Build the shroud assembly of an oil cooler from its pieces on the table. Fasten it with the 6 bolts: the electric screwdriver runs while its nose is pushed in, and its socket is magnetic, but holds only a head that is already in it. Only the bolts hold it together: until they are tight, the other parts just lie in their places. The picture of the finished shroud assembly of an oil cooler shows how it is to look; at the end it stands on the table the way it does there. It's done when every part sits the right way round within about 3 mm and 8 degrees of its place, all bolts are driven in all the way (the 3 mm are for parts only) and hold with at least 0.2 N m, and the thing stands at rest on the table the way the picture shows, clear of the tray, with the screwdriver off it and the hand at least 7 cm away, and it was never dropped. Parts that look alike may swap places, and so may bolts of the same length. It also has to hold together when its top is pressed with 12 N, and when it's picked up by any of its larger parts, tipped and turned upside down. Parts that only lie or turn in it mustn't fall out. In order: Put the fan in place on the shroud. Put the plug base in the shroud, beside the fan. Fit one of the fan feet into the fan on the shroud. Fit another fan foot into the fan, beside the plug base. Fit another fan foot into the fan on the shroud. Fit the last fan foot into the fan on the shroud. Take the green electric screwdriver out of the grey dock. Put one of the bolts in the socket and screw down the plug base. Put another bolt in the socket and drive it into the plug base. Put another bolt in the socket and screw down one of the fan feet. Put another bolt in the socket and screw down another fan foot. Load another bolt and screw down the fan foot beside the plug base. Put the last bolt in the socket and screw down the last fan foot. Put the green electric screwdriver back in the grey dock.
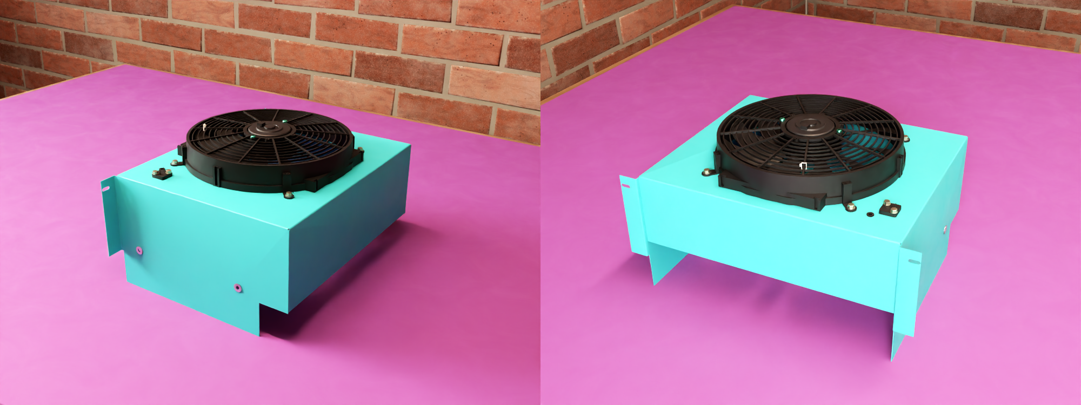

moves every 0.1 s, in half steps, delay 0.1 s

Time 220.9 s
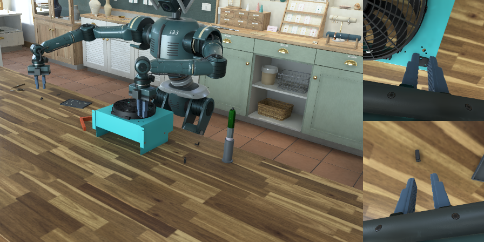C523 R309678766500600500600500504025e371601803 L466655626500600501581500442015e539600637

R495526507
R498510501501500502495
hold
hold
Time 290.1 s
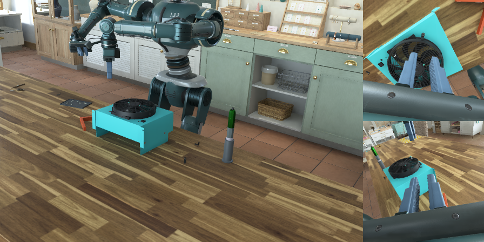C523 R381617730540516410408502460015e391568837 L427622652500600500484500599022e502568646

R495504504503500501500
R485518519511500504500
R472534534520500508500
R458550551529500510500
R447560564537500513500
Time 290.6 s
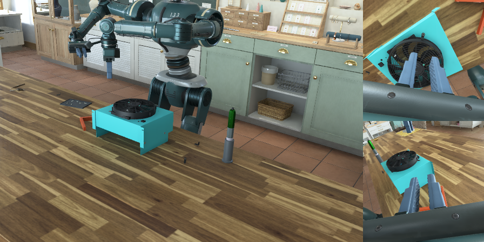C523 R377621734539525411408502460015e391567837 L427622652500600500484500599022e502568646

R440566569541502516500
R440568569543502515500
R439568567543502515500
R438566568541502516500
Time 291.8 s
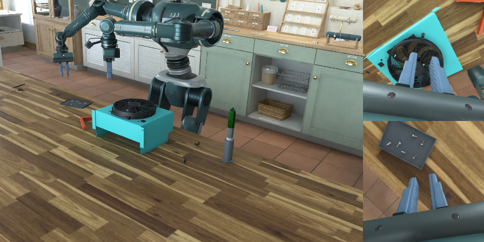C523 R337663782513595470405503468019e385568830 L427622652500600500484500599022e502568646

R446564571537504516500
R453564559531502514500
R472556534519500511500
R489542514509500505500
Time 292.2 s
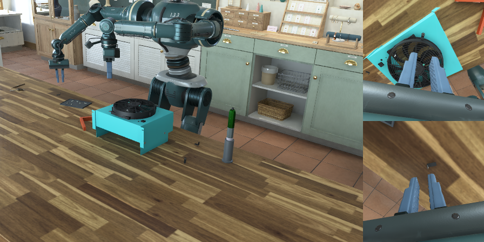C523 R326677798502600496404501471016e380577824 L427622652500600500484500599022e502568646

R497522504
hold
hold
hold
hold
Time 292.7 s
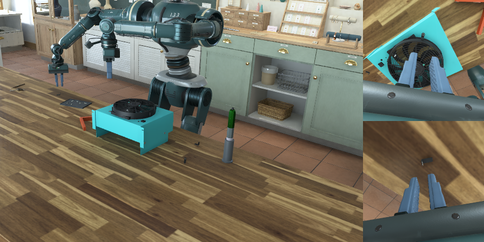C523 R324682800500600500404500471016e379581822 L427622652500600500484500599022e502568646

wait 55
R501502497500500500503
R503510488500502500500
R506522479498504501494
R504530480
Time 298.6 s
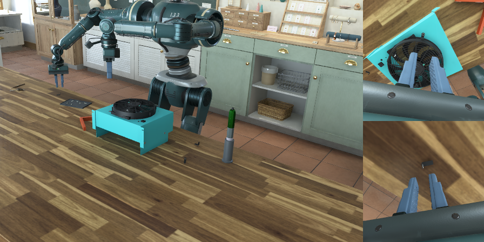C523 R324684798500600500404500472019e379581822 L427622652500600500484500599022e502568646

R503536488500502500500
R503536492
R501530497
R501516502
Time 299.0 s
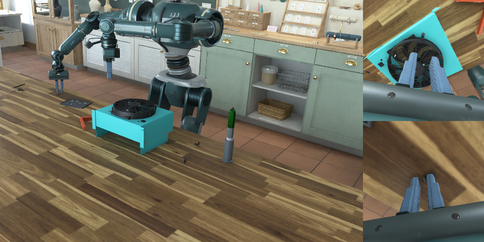C523 R325692795500600500404500473013e378586818 L427622652500600500484500599022e502568646

hold
hold
R500500500501500502494
hold
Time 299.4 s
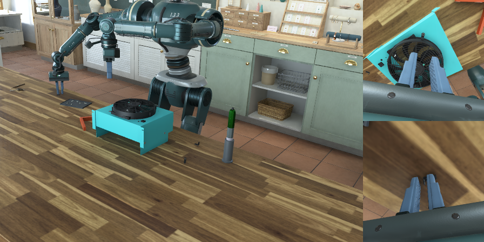C523 R325693795500600500404500473012e378588818 L427622652500600500484500599022e502568646

R500500500500500500497
hold
R500500500500500500497
hold
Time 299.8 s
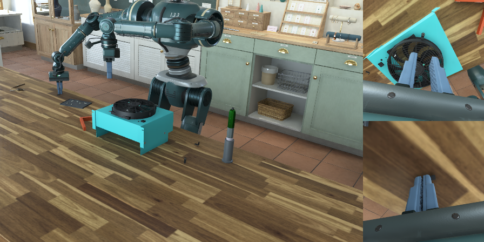C523 R325693795499600500404499473002e378588818 L427622652500600500484500599022e502568646

hold
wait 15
R497488499 L499500503
R497468499 L497502508498502501500
R508450485499514494500 L494502516497504504500
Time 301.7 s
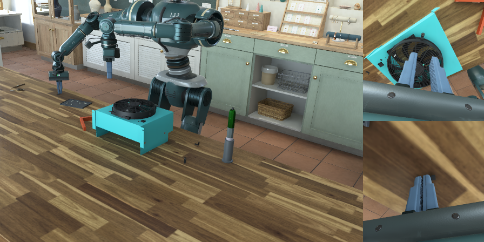C523 R325691795499600500404499473002e378587818 L427622653500600500484500599022e502568646

R527444460499536485500 L492500524498504505500
R544448434501556479500 L490500529497506508500
R554458418503568474500 L487502533496508511500
R556464415508574471500 L487502537495508512500
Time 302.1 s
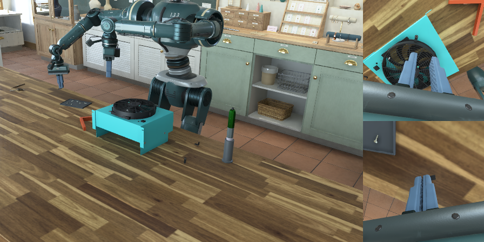C523 R332680785510599499401510504002e378582820 L425622658495600498489502599022e502568646

R559466416512574470500 L484500541495508512500
R560468417514574469500e487510473 L483500542495510512500
R559468416518574469500 L483500542495510512500
R559468416523572469500 L483502542495508512500
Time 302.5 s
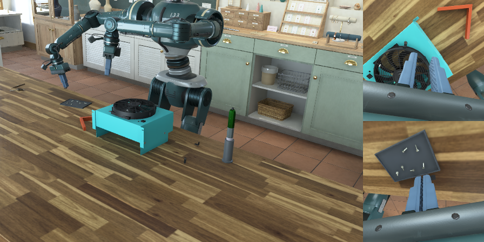C523 R346672767531595495423528558002e376584816 L421622667486599494495505600022e501568647

R561468419526570467500 L483502544492508511500
R559468420531568467500 L483502544492510511500
R557468416533566468500 L483502544493510512500
R555466413537564466500 L481504543495510512500
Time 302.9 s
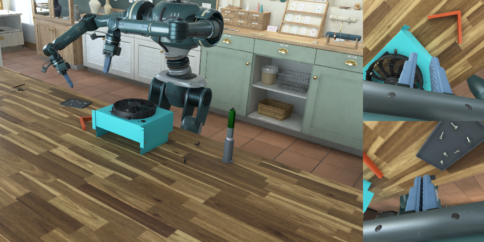C523 R360665749551586493471525592002e374588808 L417623677477597490501511599022e498567648

R556466415541562465500 L483508542494508510500
R556468415543560466500 L482514540492508511500
R555468413546558466500 L479518535492508511500
R555464413550554465500 L479524526495506507500
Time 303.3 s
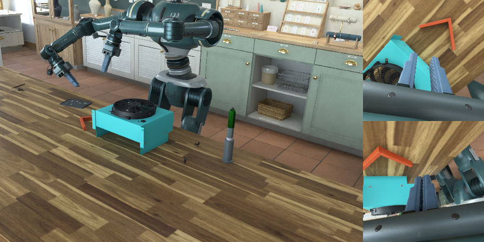C523 R372657729568573490519495598002e371592796 L413625686468594486507517598022e494568651

R555464417553552463500 L483530511
R555464417556548464500e500506436 L487530500
R557464416558544465500 L489526496
R556462415560542464500 L492520497
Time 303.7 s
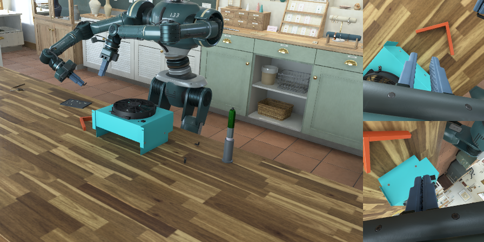C523 R385648710582556489545449573002e371595782 L410631688466593485508519598022e490571653

R556464415560538464500 L495516498
R557468416558534465500 L496510497
R562474425556528468500
R558486445542518477500
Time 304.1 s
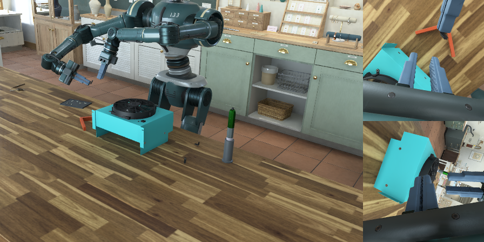C523 R398641691591538487541413529002e373598767 L408634687466593485508519598022e490573654

R549500472519508489500
R533506490505504496500
R515504499
hold
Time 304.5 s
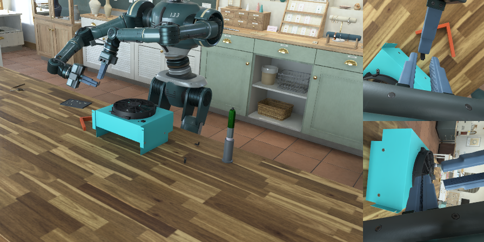C523 R407640685593533486535407514002e375600762 L408634687466593485508519598022e490573654

hold
hold
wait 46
L500502500501500502496
L496508500499502503500
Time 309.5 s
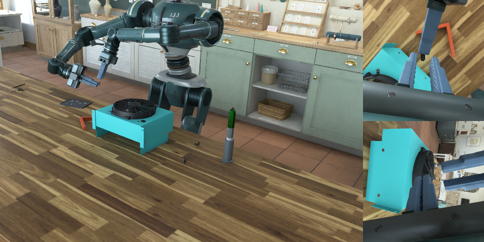C523 R407640685593533486535407514002e375600762 L408634687466593485508519598022e490573654

L492516497499502503500
L491518495
L492514497
hold
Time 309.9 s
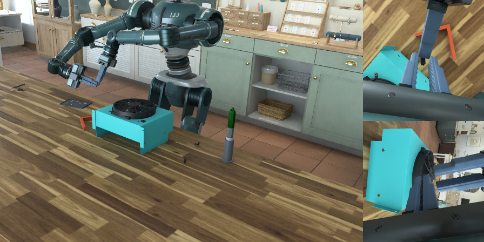C523 R407640685593533486535407514002e375600762 L407637686465592485508519598018e489575654

L500502500
L500500500501500502493
hold
L500500500500500500494
